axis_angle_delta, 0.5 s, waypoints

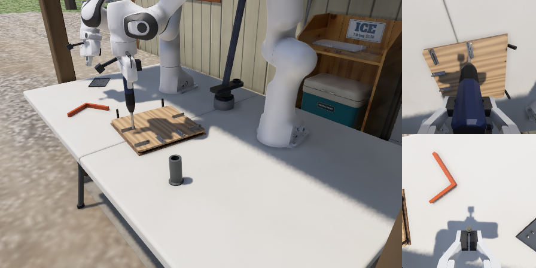R 442 -511 181, 28 20 -94, -4 -98 -22, 2. L 475 -27 218, 0 0 -100, -28 -96 0, 34. Camera 945 966 587, -56 -67 -48, -77 64 0

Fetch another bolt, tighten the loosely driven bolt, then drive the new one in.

right position: 0.0 0.0 0.0; gripper: 0.0
left position: 0.0 0.0 -0.1; gripper: 0.0
